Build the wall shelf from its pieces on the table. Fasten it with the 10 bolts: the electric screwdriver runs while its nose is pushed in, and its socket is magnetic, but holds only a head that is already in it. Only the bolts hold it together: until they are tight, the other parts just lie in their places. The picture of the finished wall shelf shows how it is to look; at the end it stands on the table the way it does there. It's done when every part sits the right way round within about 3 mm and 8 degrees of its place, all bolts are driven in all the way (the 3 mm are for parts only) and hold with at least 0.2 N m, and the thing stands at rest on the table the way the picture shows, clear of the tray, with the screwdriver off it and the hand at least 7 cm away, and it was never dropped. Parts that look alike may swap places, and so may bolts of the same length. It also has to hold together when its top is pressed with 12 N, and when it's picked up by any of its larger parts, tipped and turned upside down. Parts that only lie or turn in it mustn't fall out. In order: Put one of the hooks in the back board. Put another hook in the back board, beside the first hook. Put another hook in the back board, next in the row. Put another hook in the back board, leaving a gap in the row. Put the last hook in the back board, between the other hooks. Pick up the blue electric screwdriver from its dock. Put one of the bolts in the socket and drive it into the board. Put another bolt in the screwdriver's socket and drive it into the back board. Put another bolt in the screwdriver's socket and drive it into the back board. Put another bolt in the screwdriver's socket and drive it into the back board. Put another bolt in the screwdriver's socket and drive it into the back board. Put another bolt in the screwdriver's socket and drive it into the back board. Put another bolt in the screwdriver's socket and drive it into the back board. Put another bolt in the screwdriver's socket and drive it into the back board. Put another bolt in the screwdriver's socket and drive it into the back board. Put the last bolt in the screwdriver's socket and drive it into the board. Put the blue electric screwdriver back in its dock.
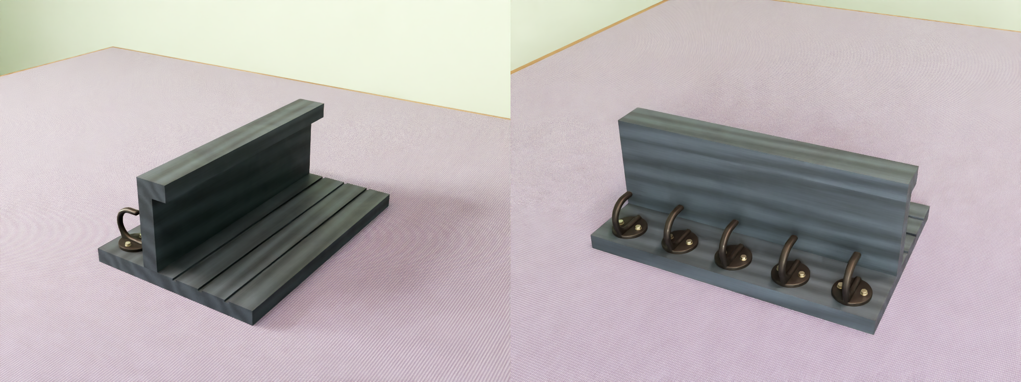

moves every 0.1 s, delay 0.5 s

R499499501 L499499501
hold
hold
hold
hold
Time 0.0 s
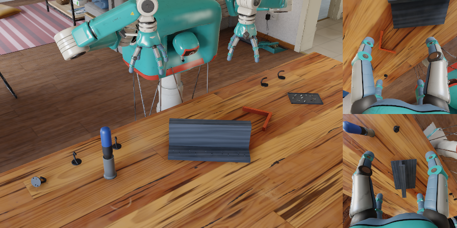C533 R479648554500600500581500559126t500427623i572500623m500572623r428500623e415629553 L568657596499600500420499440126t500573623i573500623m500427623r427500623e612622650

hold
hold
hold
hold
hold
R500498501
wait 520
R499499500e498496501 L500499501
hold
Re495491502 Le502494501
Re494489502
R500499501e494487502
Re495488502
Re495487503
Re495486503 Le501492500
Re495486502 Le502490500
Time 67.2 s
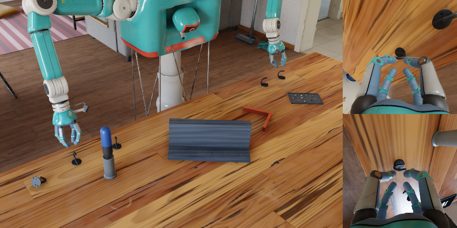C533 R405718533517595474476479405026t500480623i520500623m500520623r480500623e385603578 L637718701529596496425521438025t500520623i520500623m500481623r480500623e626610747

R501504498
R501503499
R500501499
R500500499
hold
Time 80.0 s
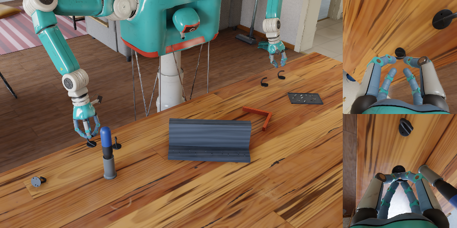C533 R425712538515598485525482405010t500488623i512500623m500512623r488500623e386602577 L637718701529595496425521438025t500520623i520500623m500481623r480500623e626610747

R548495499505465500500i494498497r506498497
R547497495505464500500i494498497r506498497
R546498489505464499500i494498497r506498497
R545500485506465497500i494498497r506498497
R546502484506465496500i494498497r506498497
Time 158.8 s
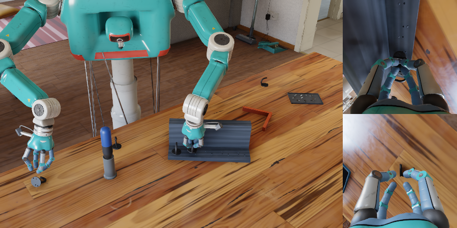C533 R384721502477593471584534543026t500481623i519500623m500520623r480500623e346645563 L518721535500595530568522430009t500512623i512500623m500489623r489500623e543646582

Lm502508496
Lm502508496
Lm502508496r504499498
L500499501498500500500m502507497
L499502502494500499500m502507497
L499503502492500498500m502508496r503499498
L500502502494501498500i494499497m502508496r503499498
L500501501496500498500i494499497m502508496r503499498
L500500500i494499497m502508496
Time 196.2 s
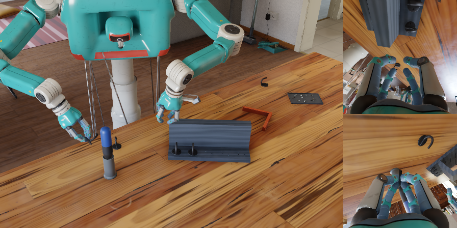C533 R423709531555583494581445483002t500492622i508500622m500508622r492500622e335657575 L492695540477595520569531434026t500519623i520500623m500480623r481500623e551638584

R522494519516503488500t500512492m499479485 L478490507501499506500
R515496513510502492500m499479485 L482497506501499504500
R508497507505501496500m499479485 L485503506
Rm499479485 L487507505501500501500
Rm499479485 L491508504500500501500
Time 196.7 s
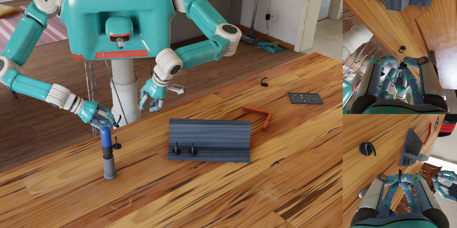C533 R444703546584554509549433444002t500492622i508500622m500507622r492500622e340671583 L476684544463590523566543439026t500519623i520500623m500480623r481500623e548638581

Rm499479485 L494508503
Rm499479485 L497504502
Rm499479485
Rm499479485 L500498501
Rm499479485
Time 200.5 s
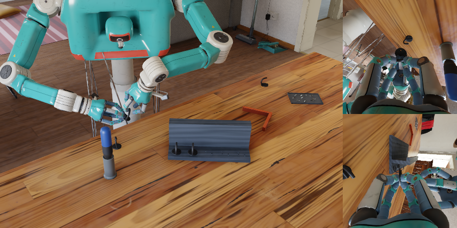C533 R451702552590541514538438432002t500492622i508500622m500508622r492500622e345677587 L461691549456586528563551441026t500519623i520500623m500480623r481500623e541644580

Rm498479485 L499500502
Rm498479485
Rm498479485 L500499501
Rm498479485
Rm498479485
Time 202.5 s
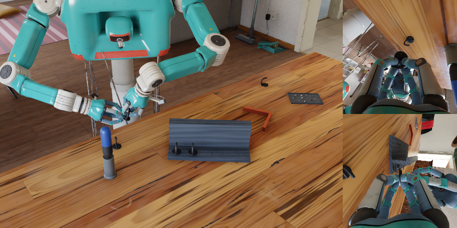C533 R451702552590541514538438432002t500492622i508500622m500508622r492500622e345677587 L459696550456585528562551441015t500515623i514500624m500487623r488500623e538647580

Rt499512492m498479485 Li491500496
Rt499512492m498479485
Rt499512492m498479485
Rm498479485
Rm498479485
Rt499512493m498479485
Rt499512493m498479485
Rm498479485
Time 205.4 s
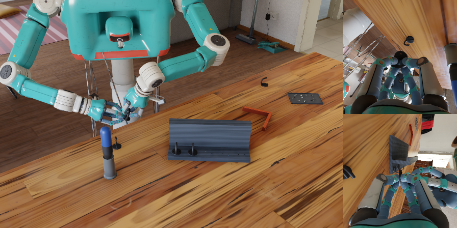C533 R451702552590541514538438432002t500492621i508500622m500508622r492500622e345677587 L459696550456585528562551441013t500516622i516500624m500489623r488500623e538647580

Rm497479485 Li498500499m500502499
Rm497479485 Lt500497498m500502499
Rm497479485
Rm497479485 Lt500501500m500499500r505500500
Rm497479485 Lt500502501i499500500
Rm497479485 Lm500501500r501500499
Rm497479485 Lt500497499i493500497m500506498r505500497
Rt499512493m497479486 Lt500495498i492500496m500507497r505500496
Rt499512493m497479486
Rt499512493m497479486
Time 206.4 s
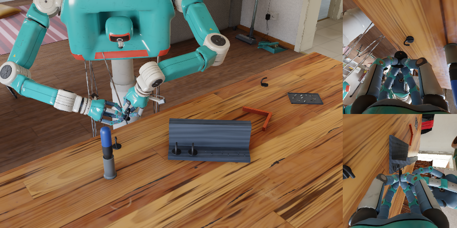C533 R451702552590540514538438432002t500492622i508500622m500508622r492500622e345677587 L459695550456585528562551441013t500515622i515500623m500489623r489500624e538647580

Rt499512492m497479485
Rt499512492m497479485 Lm500504498
Rt499512492m497479485
Rt499512493m497479486
Rt499512493m497479486
Rt499512493m497479486 Li494501497r504501498
Rt499512493m497479486 Li494501497r504501498
Rt499512492m497479485 Li494501497m501504498r504501498
Rt499512492m497479486 Li494501497m501504498r504501498
Rt499512493m497479486 Li494501497m501504498r504501498
Rt499512493m497479486 Li494501497m501504498r504501498
Rt499510493i485500490m498482488r518500488 Lt500496498i494501498m501504498r503501499
Rt500505498i493500497m499492496r508500496 Li494501498m501504498r503501499
Rt500499500i501500500m500501500r499500500 Li494501497m501504498r504501498
Rt500498500i502500500m500502500r498500500 Li493501497m501504498r504501498
Rt500497499i503500499m500503499r497500499 Li494501497m501505498r504501498
Rt500497499i503500499m500503499r497500499 Li494501497m501505498r504501498
Rt500491500i509500500m500510500r491500500 Li494501497m501505497r504501498
Rt500491501i510500501m500511501r491500501 Li494501497m501505497r504501498
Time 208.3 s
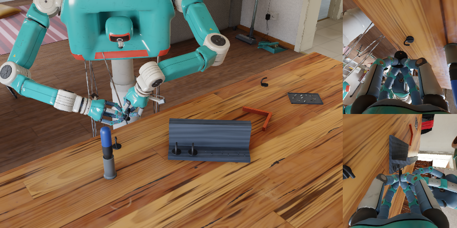C533 R451702552590540514538438432003t500492622i508500622m500508622r492500622e345677587 L459695550456585528562551441010t500514622i514500623m500490622r490500623e538647580

Rt500494501i507500501m500508501r493500501 Li494501497m501505497r504501498
Ri503500501m500503501r497500501 Li494501497m501504498r503501498
Li494501497m501504498r503501498
Li494501498m501504498r503501499
Li495501498m501505498r504501499
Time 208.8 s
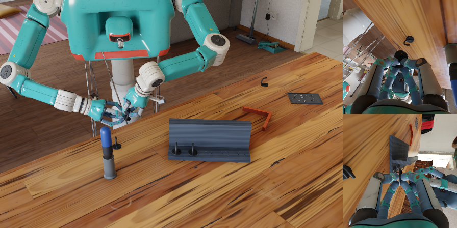C533 R451702552590541514538438432013t500486622i513500622m500513622r487500622e345677587 L459695550456585528562551441010t500514622i514500623m500490623r490500623e538646580

R494496500 Li494501498m501505498r504501499
R487493499 Li494501497m501505498r504501498
R481490498 Li494501497m501505498r504501498
R478489497e482492502 Li494501497m501505498r504501498
R479489497 Li494501497m501505497r503501498
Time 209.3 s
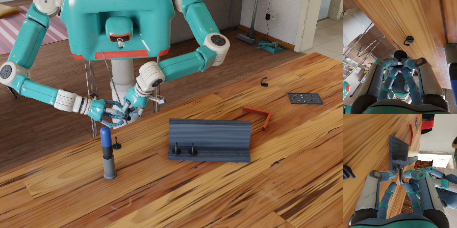C533 R451702552590541514538438432026t500480623i520500623m500520623r480500623e345677587 L459695550456585528562551441010t500514622i514500623m500490622r490500623e538646580

R484490498 Li494501497m501505497r503501498
R491493499 Li495501497m501505497r503501498
R497496500 Li495501498m501504498r504501499
Li495501498m501504498r504501499
Li494501498m501504498r504501498
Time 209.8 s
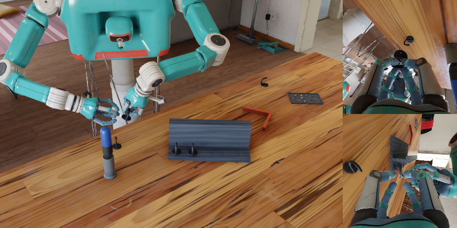C533 R444699551590541514538438432027t500480623i520500623m500520623r480500623e339674588 L459695550456585528562551441010t500514622i514500623m500490623r490500623e538647580

Li494501497m501504498r504501498
Li494501497m501504498r503501498
Li494501497m501504498r503501498
Lt500496498i495501498m501504498r503501498
Li495501498m501504498r504501498
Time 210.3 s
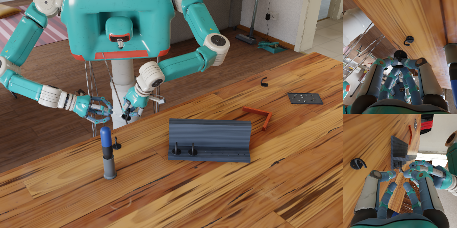C533 R439696550590541514538438432027t500480623i520500623m500520623r480500623e335673589 L459695550456585528562551441010t500514622i514500623m500490622r490500623e538647580

Li495501498m501505498r504501499
Li494501497m501505498r504501498
Li494501497m501505498r504501498
Li494501498m501505498r504501498
Li495501498m501505498r503501498
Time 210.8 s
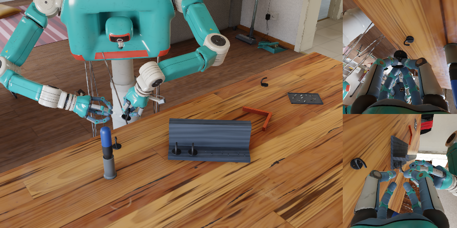C533 R439697550590541514538438432027t500480623i520500623m500520623r480500623e335673588 L459695550456585528562551441010t500514622i514500623m500490622r490500623e538647580

Li495501497m501505497r503501498
Li494501497m501505497r503501498
Li495501497m501505497r504501498
Li495501498m501504498r504501499
Li495501498m501504498r503501499
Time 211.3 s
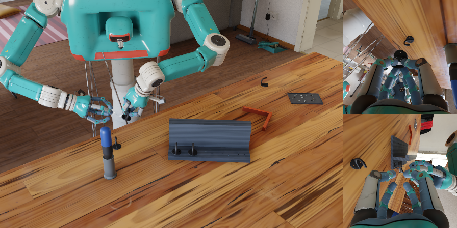C533 R439697550590541514538438432027t500480623i520500623m500520623r480500623e335673588 L459695550456585528562551441010t500514622i514500623m500490623r490500623e538647580

Li495501498m501504498r503501499
Li494501498m501504498r504501498
Li494501498m501505498r504501498
Li495501498m501505498r504501498
Li495501497m501505498r503501498
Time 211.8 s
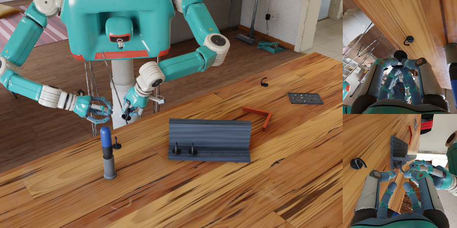C533 R439697550590541514538438432027t500480623i520500623m500520623r480500623e335673588 L459695550456585528562551441010t500514622i514500623m500490622r490500623e538647580

Li495501497m501505497r503501498
Li495501497m501505497r503501498
Li495501498m501505498r503501499
Li495501498m501504498r503501499
Li495501498m501504498r504501499
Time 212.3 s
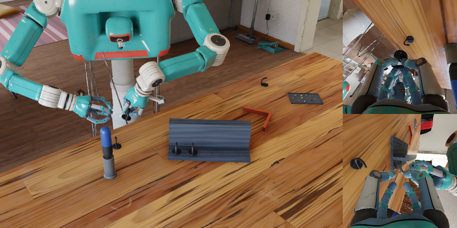C533 R439697550590541514538438432027t500480623i520500623m500520623r480500623e335673588 L459695550456585528562551441010t500514622i514500623m500490623r490500623e538647580

Li495501498m501505498r504501498
Li495501498m501505498r504501498
Li495501498m501505498r503501498
Li495501498m501505498r503501499
Li495501498m501505498r503501499
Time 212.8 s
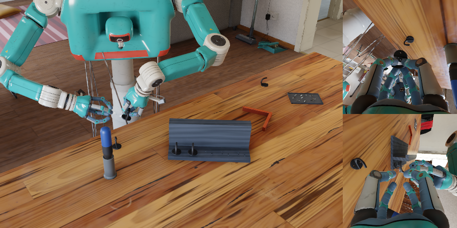C533 R439697550590541514538438432027t500480623i520500623m500520623r480500623e335673588 L459695550456585528562551441010t500514622i514500623m500490622r490500623e538647580

Li495501498m501505497r503501498
Li495501498m501505497r504501498
Li495501498m501505497r504501498
Li495501498m501504498r503501499
Li495501498m501504498r503501499
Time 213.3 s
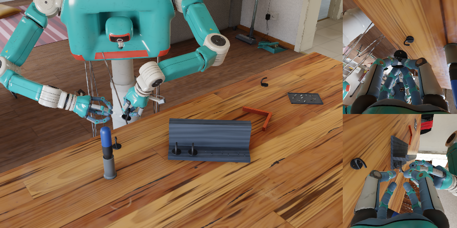C533 R439697550590541514538438432027t500480623i520500623m500520623r480500623e335673588 L459695550456585528562551441010t500514622i514500623m500490623r490500623e538647580

Li495501498m501505498r503501498
Li495501498m501505498r504501498
Li495501498m501505498r504501498
Li495501498m501505498r503501499
Li495501497m501505497r503501498
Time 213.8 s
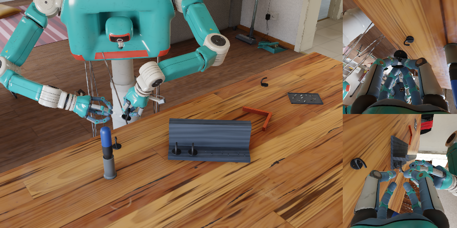C533 R439697550590541514538438432027t500480623i520500623m500520623r480500623e335673588 L459695550456585528562551441010t500514622i514500623m500490622r490500623e538647580

Li495501497m501505497r504501498
Li495501498m501505497r504501498
Li495501498m501505498r503501499
Li495501498m501505498r503501499
Li495501498m501505498r504501499
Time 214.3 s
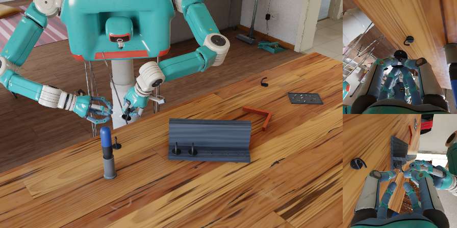C533 R439697550590541514538438432027t500480623i520500623m500520623r480500623e335673588 L459695550456585528562551441010t500514622i514500623m500490623r490500623e538647580

Li495501498m501505497r504501498
Li495501498m501505497r504501498
Li495501498m501505497r504501498
Li495501498m501505498r503501498
Li495501498m501505498r503501498
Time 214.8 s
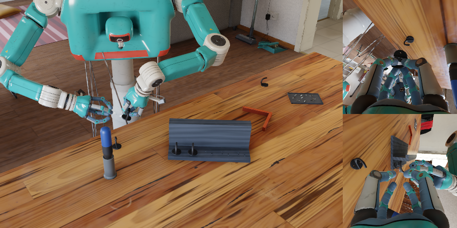C533 R439697550590541514538438432027t500480623i520500623m500520623r480500623e335673588 L459695550456585528562551441010t500514622i514500623m500490623r490500623e538647580

Li495501498m501505498r503501498
Li495501498m501505497
Li495501498m501505497
Li495501498m501505498r503501499
Li495501498m501505498r503501499
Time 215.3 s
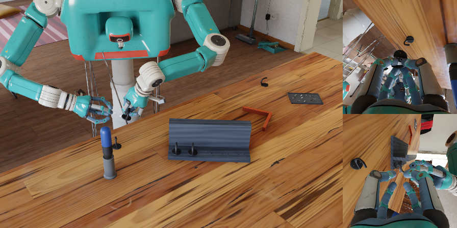C533 R439697550590541514538438432027t500480623i520500623m500520623r480500623e335673588 L459695550456585528562551441010t500514622i514500623m500490622r490500623e538647580

Li495501498m501505498r504501499
Li495501498m501505497r504501498
Li495501498m501505497r504501498
Li495501498m501505497r504501498
Li495501498m501505497r503501498
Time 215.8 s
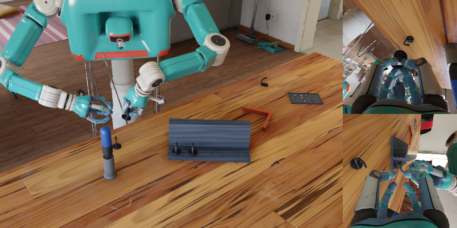C533 R439697550590541514538438432027t500480623i520500623m500520623r480500623e335673588 L459695550456585528562551441010t500514622i514500623m500490622r490500623e538647580

Li495501498m501505498r503501498
Li495501498m501505498
Li495501498m501505498r503501499
Li495501498m501505498
Li495501498m501505497
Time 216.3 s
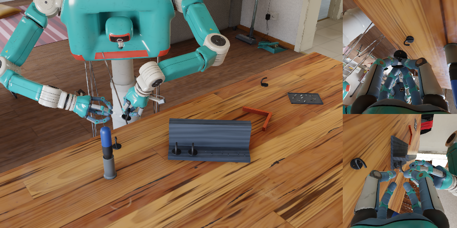C533 R439697550590541514538438432027t500480623i520500623m500520623r480500623e335673588 L459695550456585528562551441010t500514622i514500623m500490622r490500623e538647580

Li495501498m501505497r504501498
Li495501498m501505497
Li495501498m501505498
Li495501498m501505498
Li495501498m501505498
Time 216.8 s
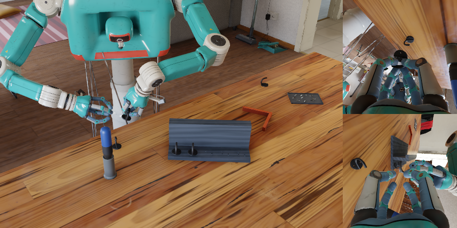C533 R439697550590541514538438432027t500480623i520500623m500520623r480500623e335673588 L459695550456585528562551441010t500513622i514500623m500490623r490500623e538647580

Li495501498m501505497
Li495501498m501505497
Li495501498m501505497
Li495501498m501505498
Li495501498m501505498
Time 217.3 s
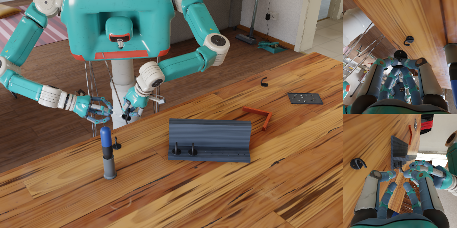C533 R439697550590541514538438432027t500480623i520500623m500520623r480500623e335673588 L459695550456585528562551441010t500513622i514500623m500490623r490500623e538647580

Li495501498m501505498
Li495501498m501505497
Li495501498m501505497
Li495501498m501505497
Li495501498m501505498
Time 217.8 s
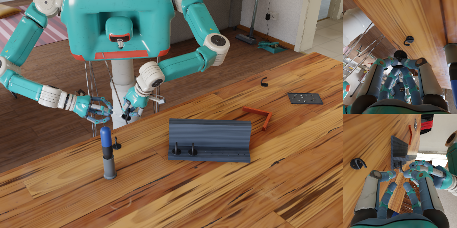C533 R439697550590541514538438432027t500480623i520500623m500520623r480500623e335673588 L459695550456585528562551441010t500513622i514500623m500490622r490500623e538647580

Li495501498m501505498
Li495501498m501505498
Li495501498m502505498
Li495501498m502505498
Li495501498m502505498
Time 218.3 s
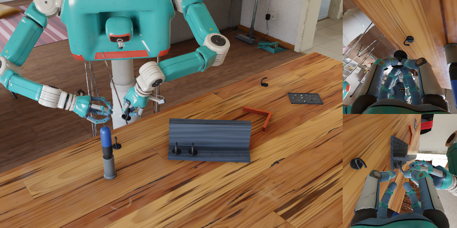C533 R439697550590541514538438432027t500480623i520500623m500520623r480500623e335673588 L459695550456585528562551441010t500513622i514500623m500490622r490500623e538647580

Li495501498m502505497
Li495501498m502505497
Li495501498m502505497
Li495501498m502505498
Li495501498m502505498
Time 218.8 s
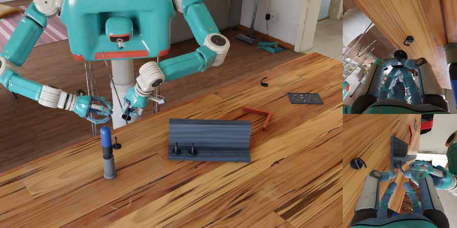C533 R439697550590541514538438432027t500480623i520500623m500520623r480500623e335673588 L459695550456585528562551441010t500513622i514500623m500490623r490500623e538647580

Li495501498m502505498
Li495501498m502505497
Li495501498m502505497
Li495501498m502505497
Li495501498m502505498
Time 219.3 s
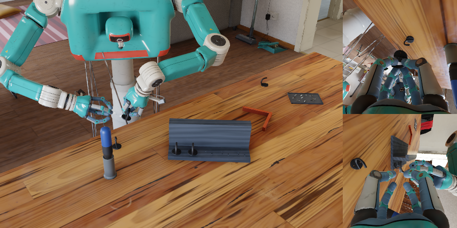C533 R439697550590541514538438432027t500480623i520500623m500520623r480500623e335673588 L459695550456585528562551441010t500513622i514500623m500490622r490500623e538647580

Li495501498m502505498
Li495501498m502505498
Li495501498m502505497
R500499501499500500500 L502498500i495501498m502505497
R500499502493498502500 L509497499500501499500i495501498m502505497
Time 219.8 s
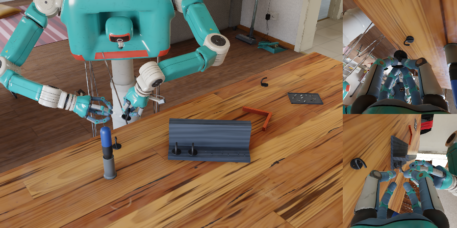C533 R439697550590541514538438432027t500480623i520500623m500520623r480500623e335673588 L459695550456585528562551441010t500513622i514500623m500490622r490500623e538647580

R501500503486496505500 L518495497500501498500i495501498m502505498
R502502504479494509500 L530493494499501496500i495501498m502505498
R502504505473491512500 L539492492499502495500i495501498m502505498
R502504506470488514500 L543492489500503495500m502505497
R502504507470486516500 L543493487500503494500i495501498m502505497r503500499
